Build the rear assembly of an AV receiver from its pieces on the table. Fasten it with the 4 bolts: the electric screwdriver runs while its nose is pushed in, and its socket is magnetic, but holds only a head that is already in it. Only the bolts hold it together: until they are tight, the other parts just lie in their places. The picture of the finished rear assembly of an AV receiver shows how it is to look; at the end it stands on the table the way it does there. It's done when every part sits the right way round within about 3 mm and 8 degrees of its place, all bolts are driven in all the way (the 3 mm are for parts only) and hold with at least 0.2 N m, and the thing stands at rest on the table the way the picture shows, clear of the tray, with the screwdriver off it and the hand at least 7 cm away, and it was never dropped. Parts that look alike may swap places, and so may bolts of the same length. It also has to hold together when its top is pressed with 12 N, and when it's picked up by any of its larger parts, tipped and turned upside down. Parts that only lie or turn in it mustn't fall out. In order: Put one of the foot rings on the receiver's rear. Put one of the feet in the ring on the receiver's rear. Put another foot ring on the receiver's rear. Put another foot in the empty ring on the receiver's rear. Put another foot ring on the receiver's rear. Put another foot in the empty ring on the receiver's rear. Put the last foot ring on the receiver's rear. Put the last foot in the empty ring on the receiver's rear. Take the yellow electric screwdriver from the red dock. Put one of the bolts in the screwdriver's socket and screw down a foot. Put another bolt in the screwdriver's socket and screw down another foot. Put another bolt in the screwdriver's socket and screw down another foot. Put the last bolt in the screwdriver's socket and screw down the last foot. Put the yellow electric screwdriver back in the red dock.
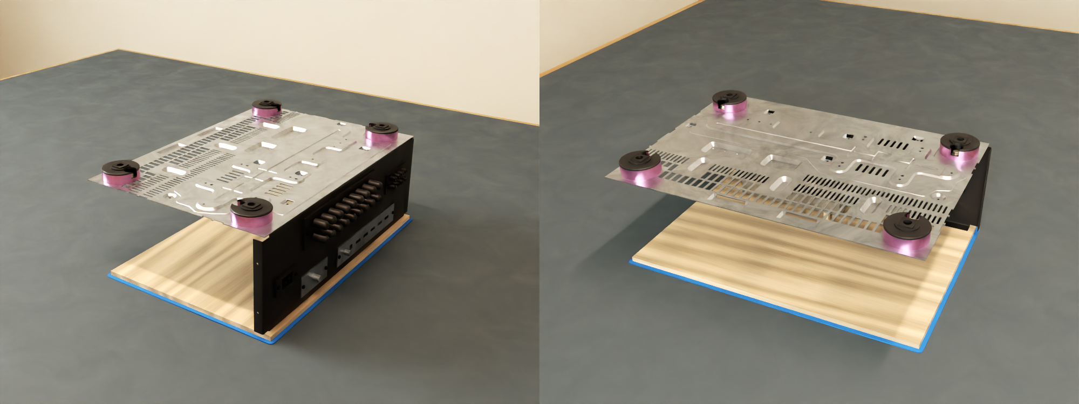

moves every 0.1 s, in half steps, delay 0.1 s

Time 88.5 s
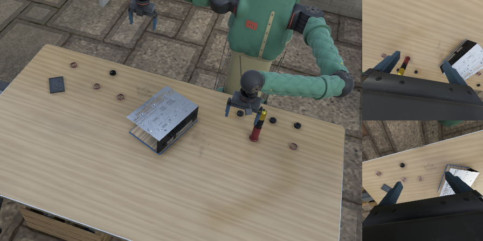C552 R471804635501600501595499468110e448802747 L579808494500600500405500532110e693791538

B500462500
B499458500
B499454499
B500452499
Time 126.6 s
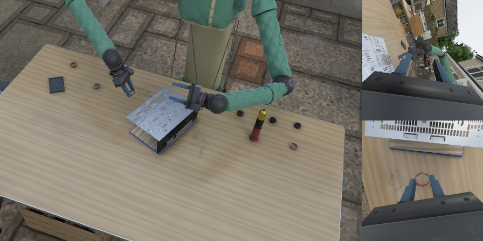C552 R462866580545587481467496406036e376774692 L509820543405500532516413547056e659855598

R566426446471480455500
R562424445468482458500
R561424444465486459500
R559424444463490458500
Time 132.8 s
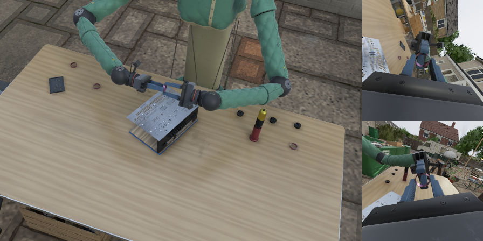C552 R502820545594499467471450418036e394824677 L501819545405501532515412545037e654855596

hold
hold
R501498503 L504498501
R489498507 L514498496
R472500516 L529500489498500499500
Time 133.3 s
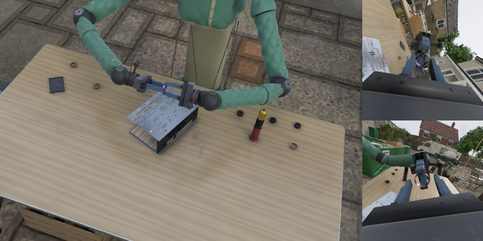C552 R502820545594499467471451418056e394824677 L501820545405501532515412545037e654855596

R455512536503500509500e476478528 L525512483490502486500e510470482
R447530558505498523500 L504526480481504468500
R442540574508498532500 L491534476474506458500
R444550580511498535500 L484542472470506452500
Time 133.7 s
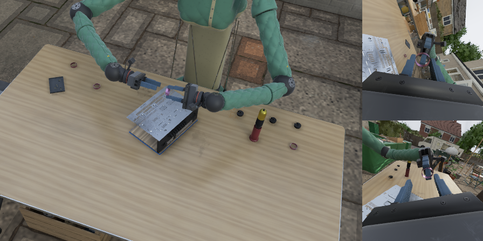C552 R493823552594507467475450417056e387819685 L504823541406513533506414551037e657849592

R446552581511498537500e460432552 L485544470470504452500e469416441
R447554584510498539500 L488542467470504452500
R448550582510498539500 L490540467471506453500
R446548581510498539500 L489540469471506453500
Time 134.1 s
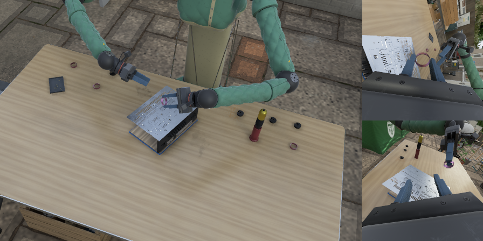C552 R482835569589534470489452413056e377804700 L501833535419550529482430569037e653831581

R446548581511498537500e479446546 L489540469473508453500
R447548584513500538500 L491540470476510452500e427434461
R445550583512500540500 L491540470476512452500
R446552581512498540500 L494536468476512452500
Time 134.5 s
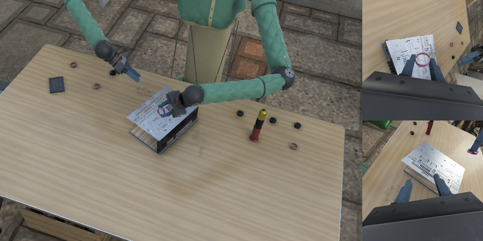C552 R469847587576560474502458409056e372791713 L498842528443580521466454582037e642817572

R443552582512496540500 L494536468476512450500
R445548585513496538500 L494534466478512451500
R444546587513498538500 L496534467478512453500
R442544586513498538500 L495534469479512455500e398458490
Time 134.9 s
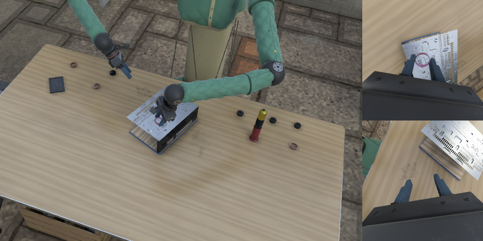C552 R457858604556580481514468406056e369785725 L496851520477597510463482591037e625805567

R443544584513498538500 L498532480485508468500
R443546582512498540500e499492529 L501530492
R445546585512498540500 L503522499
R446542586513498538500
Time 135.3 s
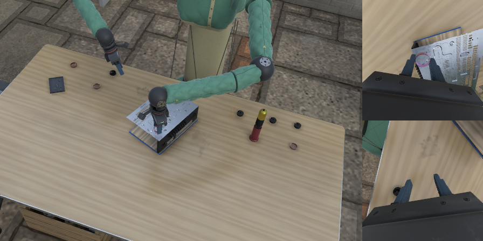C552 R443869623532594489522481404056e369783737 L495858515500600500466500594037e613799566

R445544583513498536500
R448542575511498535500
R461542555510498527500
R483540526 L501498503
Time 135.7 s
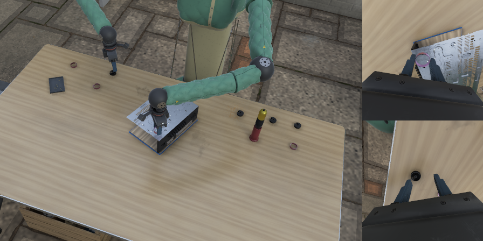C552 R431879640506600498526496404056e369783746 L495860515500600500466500594037e612799566

R496526505
R502508501
hold
hold
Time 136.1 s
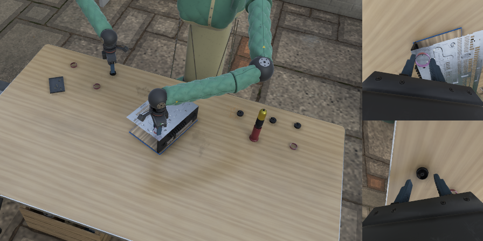C552 R429885643501600500526500404056e369784745 L495860515500600500466500594037e612799566

hold
hold
hold
hold
hold
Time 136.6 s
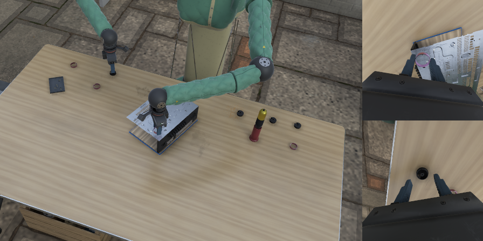C552 R429885643501600500526500404056e369784745 L495860515500600500466500594037e612799566

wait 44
L504502501
L505518504498502499500
L507530504497502501500
L504530506
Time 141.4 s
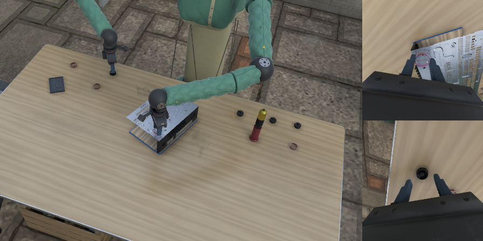C552 R429885643501600500527500404056e369784745 L495862516500600500466500594037e612800566

L503522503
L501512503
L502506501
L502502501
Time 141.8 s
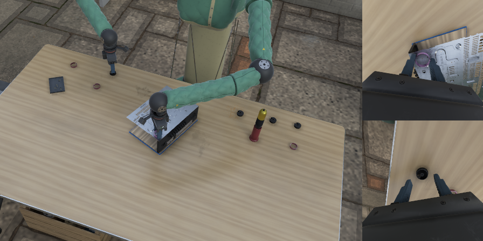C552 R429885643501600500527500404056e369784745 L495867516499600499467501594037e613804567

hold
hold
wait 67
R502500501500500500493 L501498503500500500520
R504514501499500502500
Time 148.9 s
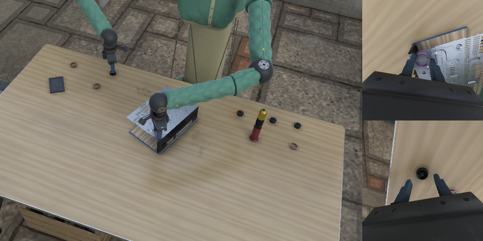C552 R429885643501600500527500404056e369784745 L495868516499600499467500594037e613804567

R505530504
R505536504e500510475
R505534504
R503520503497500501500
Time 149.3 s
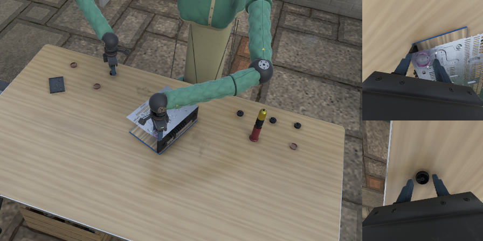C552 R429892643500600500527500404049e369786743 L495868516499600499467500594056e613804567

hold
hold
R500496500500500500481
hold
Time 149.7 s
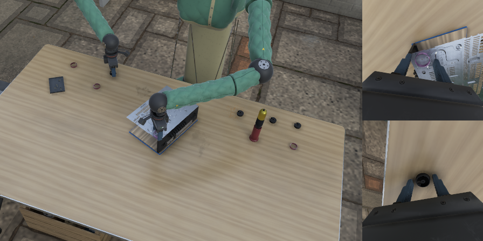C552 R429894644500600499527499404049e369787743 L495868516499600499467500594056e613804567

hold
hold
R504496501500500500495
hold
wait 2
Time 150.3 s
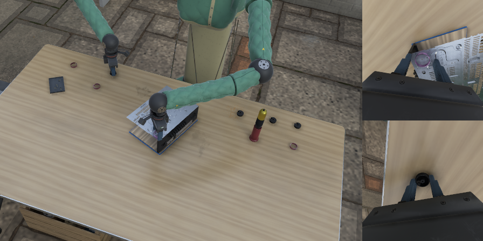C552 R429894644500600499527499404034e369787743 L495868516499600499467500594056e613804567

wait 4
R502496501 L504496501
R503480499 L502480501
R506460496 L501460498497500501500
R519446481501512492500 L492452485491492510500
R533442463501528479500 L483458469482484522500
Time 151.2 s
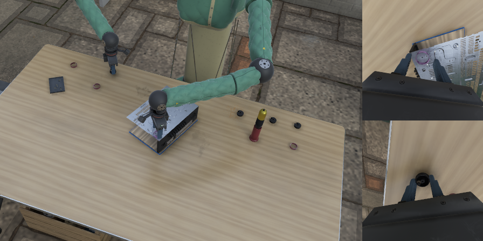C552 R430889642501600499526499403034e369786743 L495863515498600498466501594057e613802566

R546444444501538471500 L475462456476480528500
R550450432501542466500e499498451 L472466451473480531500
R553454429501544465500 L472466451474480534500e510510501
R552454431501544466500 L474462451475480536500
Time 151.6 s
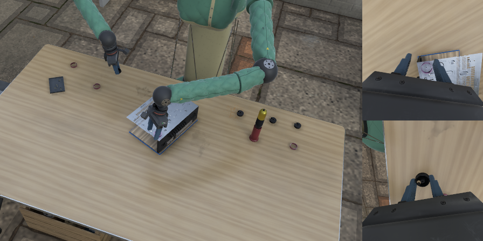C552 R439878630522598497497498400034e369784738 L489856506480596479452509587057e617802566

R554452432501546466500 L474450451475480538500
R551454435501544466500 L478454459475482538500
R550450432504542463500 L478448459474484540500
R550450432508540463500 L482446460476488541500
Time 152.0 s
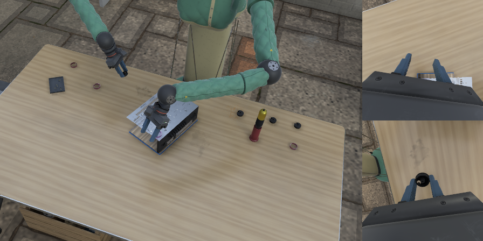C552 R450868614543589487464504407034e369785730 L483846495460582459437508578057e622805567

R550450432515538461500 L485440463478490541500e512528508
R552450431518534459500 L490436467477490543500
R552450433519532460500 L492428474477494543500
R551450435519532460500 L496430480477498543500
